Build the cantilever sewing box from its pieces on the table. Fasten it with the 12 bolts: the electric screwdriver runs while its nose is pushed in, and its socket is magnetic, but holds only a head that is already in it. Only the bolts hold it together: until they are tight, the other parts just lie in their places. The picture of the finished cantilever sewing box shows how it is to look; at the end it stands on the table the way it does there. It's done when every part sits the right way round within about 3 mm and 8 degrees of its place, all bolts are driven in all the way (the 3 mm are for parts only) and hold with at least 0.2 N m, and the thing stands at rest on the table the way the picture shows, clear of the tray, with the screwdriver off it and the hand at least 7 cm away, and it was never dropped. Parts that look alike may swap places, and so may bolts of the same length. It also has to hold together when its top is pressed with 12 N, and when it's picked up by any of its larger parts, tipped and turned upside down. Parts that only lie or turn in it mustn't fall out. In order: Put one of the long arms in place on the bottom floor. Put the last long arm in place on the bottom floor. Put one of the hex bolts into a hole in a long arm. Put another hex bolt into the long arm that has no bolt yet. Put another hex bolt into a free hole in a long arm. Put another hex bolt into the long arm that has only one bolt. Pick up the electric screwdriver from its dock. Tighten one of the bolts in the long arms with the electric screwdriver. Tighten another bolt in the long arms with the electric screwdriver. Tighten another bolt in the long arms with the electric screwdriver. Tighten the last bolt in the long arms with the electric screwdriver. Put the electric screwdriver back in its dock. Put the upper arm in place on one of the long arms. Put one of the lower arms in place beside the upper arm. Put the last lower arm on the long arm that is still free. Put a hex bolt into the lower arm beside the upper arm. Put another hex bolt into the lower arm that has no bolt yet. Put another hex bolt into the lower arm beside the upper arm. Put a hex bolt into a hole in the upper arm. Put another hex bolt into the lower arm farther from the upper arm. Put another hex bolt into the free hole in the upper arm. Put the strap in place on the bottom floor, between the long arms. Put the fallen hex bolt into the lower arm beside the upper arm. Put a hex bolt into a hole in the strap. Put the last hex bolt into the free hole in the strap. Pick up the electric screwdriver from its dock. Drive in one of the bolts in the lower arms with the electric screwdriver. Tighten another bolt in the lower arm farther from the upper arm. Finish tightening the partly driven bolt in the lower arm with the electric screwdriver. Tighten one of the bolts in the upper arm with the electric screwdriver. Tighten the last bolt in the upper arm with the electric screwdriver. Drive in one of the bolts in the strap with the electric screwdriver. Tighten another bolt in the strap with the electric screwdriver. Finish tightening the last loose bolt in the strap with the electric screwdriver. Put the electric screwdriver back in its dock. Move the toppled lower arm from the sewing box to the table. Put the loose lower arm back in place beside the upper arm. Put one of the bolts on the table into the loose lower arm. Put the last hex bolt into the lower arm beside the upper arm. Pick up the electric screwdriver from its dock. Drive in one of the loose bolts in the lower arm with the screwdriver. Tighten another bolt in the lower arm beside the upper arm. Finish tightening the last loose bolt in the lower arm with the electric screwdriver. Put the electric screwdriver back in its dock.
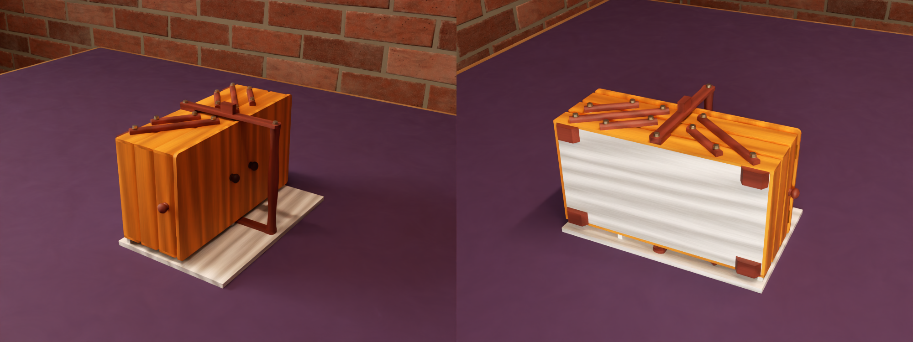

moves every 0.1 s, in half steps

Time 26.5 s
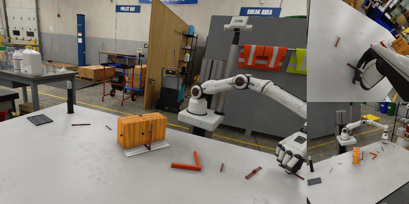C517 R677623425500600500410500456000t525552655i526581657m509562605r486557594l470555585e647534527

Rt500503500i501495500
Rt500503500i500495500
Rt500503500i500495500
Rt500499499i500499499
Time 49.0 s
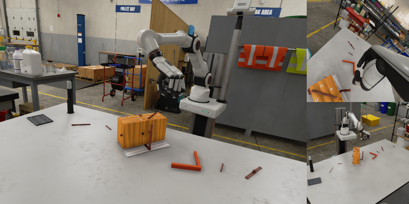C517 R525552452500600500589500454003t524549654i525585657m509562605r486557594l470555585e558486542

B513480500
B519470499
B524461499
B529454499
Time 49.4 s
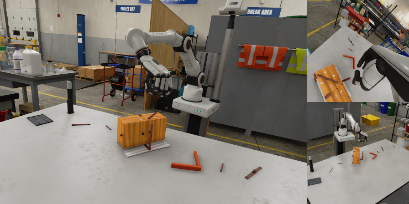C517 R507552452500600500589500454003t524549654i525585657m509562605r486557594l470555585e543487543

B533449500
B534448499
B533447499
B531450499
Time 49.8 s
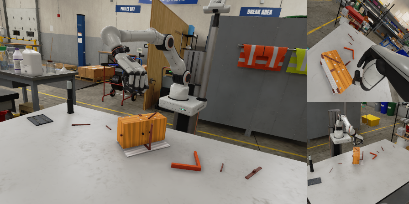C517 R482552453500600500588500453003t524549654i525585657m509562605r486557594l470555585e516486544

B528455499
B524463499
R504498501 B518471500
B512481500
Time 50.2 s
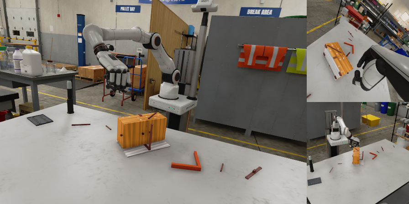C517 R460552454501600500588499453003t524549654i525585657m509562605r486557594l470555585e496486545

B505492500
hold
hold
hold
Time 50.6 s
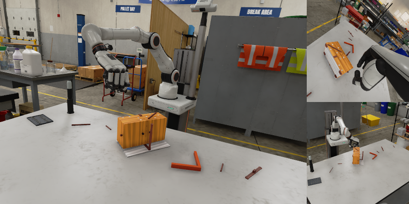C517 R460552454500600500588499453003t524549654i525585657m509562605r486557594l470555585e494486545

hold
hold
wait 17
R495498505500502500500t500499500i500500499
R482498508500504500500
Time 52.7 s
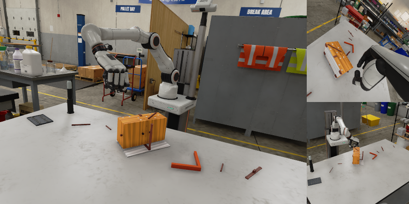C517 R459552454500600500588500453003t524549654i525585657m509562605r486557594l470555585e493487545

R467504514502508501500
R456516518502512501500
R449530522502514501500
R441542528502514501500
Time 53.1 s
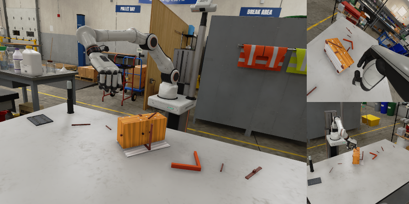C517 R450556458500600501584501446004t524548655i525585656m509562605r486557594l470555585e489489546

R434550532502516501500
R427554533502518501500
R425558536502520501500
R424558538501520502500
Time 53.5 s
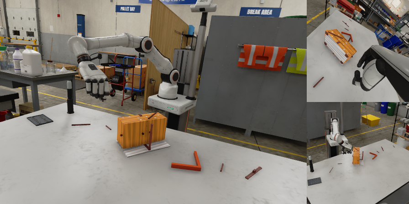C517 R434568465501600504576501435004t524548655i525585656m509562605r486557594l470555585e482494548

R424558540501520502500
R425556541499520502500
R427558543499520502500
R427558541499520502500
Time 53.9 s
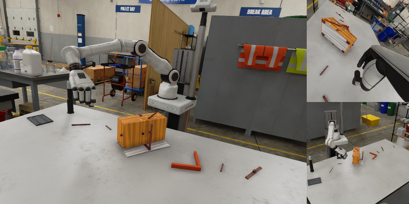C517 R418581473502600504565502424004t524548655i525585656m509562605r486557594l470555585e474500552

R428560539498520501500
R429558535497520503500
R428558537497522505500
R430558538497522505500
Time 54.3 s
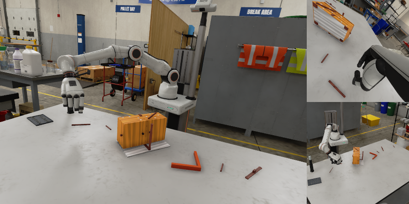C517 R402595481503600503552501415004t524548655i525585656m509562605r486557594l470555585e466509556

R434558539497522505500
R439554536497520505500
R446548532497518505500
R456544526497514503500
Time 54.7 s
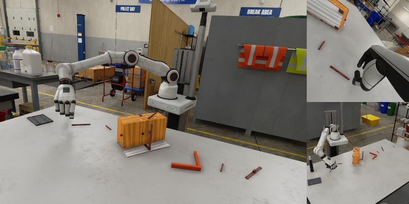C517 R389606488502600501540501408004t524548655i525585656m509562605r486557594l470555585e460518560

R468538519497512503500
R478532513499508504500
R488520507499504504500
R496508501
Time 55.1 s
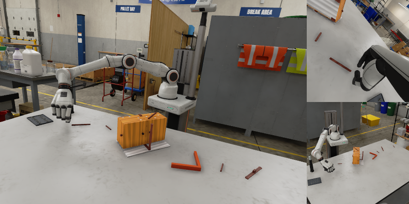C517 R382615492501600500532500405004t524548655i525585656m509562605r486557594l470555585e457523562

hold
hold
hold
hold
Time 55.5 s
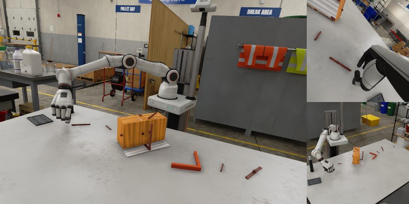C517 R382615492500600500532500405004t524548655i525585656m509562605r486557594l470555585e458523562

hold
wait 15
R509498506502500501500t500494500i499506500
R521498514505500503500t500491500i499509500
R534498521511502505500
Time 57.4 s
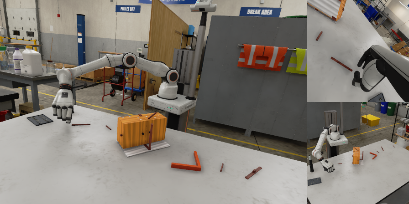C517 R384615494499600502532502405012t524543654i525590656m509562605r486557594l470555585e459518562

R542498527517502506500
R545500532521500507500
R543502532523500508500
R537508526521500506500
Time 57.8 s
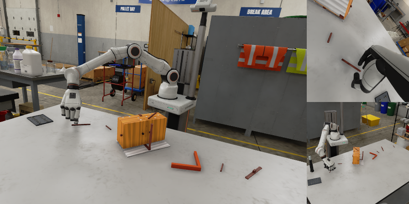C517 R392616501493599516530517406018t524539654i524594656m509562605r486557594l470555585e466504561

R526516519
R513516512504500499500
hold
hold
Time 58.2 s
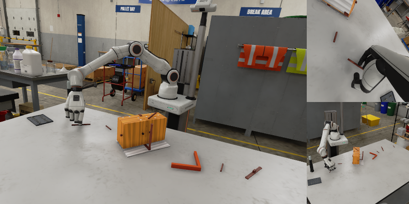C517 R396619504493597521530522407018t524539655i524594656m509562605r486557594l470555585e467502561

R504498501
hold
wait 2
R499500502
R499504504
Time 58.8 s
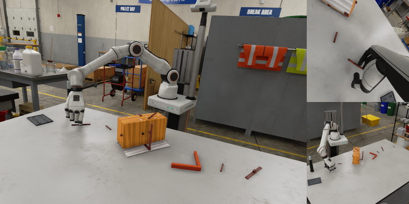C517 R396619504493597521530522407018t524539655i524594656m509562605r486557594l470555585e467502561

R498504506
R500500508
R499498510
R499498512
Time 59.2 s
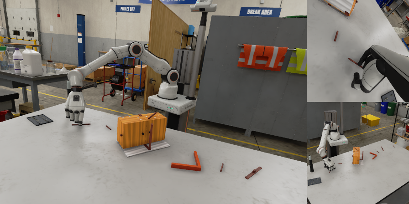C517 R395620505493597521530522407018t524539655i524594656m509562605r486557594l470555585e467502562

R499500512
R499500510
R500494508i499501501
R499486504
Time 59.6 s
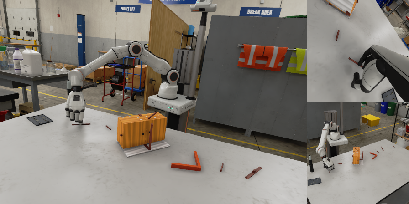C517 R395620507493597521530522407018t524539654i524594656m509562605r486557594l470555585e467502563

R500484500
hold
hold
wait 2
Rt500501500i500498500
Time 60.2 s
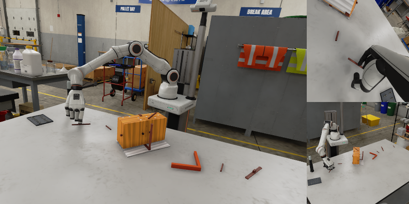C517 R395618507493597521530522407018t524539655i524595657m509562605r486557594l470555585e467501563

R496492499490500497500t501505500i501495500
R487486495477500494500i501494500
R476486488471500491500i501494499
R466490479473500491500i501494499
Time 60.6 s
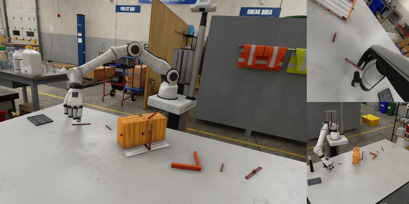C517 R392616505497600508531509405011t525544655i525589657m509562605r486557594l470555585e464504566

R462494470481500493500t500501500i500495500
R463496468t500502500
R469500469t500503500i500499500
R476500473499502502500t500504500
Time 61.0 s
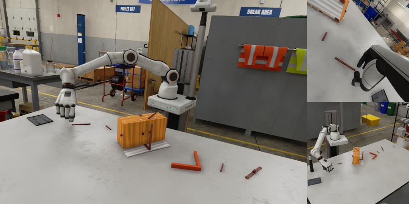C517 R384615498500600500532500405007t525546655i525585657m509562605r486557594l470555585e458517564

R486498484t500501499i501498499m500500499r500500499l500500499
Rt500502499i500496499m500500496r500500496l501501497
R500498500m500500495l501501496
Rt499501501i499501501m500499500r500500499l501500500
